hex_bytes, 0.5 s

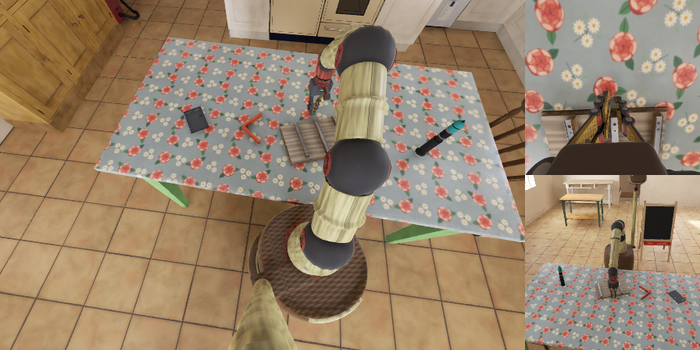R 254 811 721, 0 100 1, 97 0 22, 11. Base. Camera 1623, 0 92 40, 100 0 0

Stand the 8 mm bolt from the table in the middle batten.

7F67F3855800800800EAA800800800
